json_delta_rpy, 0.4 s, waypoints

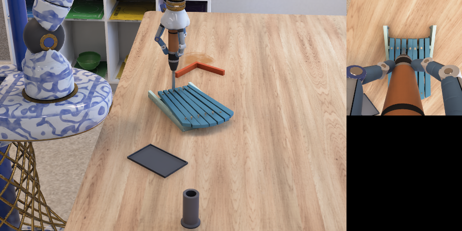R 400 267 185, -4 6 -100, 100 0 -4, 29, tips 0 -24 146, 20 9 145, -16 14 144. Base. Camera 531 -1468 903, -7 87 -48, 100 8 0

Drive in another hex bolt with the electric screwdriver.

{"arm": {"position": {"x": 0.1, "y": 0.2, "z": -3.4}, "rotation": {"roll": 0.1, "pitch": 0.0, "yaw": 0.0}, "grip": 0.10, "thumb": {"thumb_x": -1.0, "thumb_y": 20.0, "thumb_z": -9.9}, "index": {"index_x": -25.1, "index_y": -11.2, "index_z": -15.1}, "middle": {"middle_x": 20.1, "middle_y": -15.9, "middle_z": -14.9}}, "base": {"forward": 0.4, "left": -0.3, "turn_left": 0.0}}
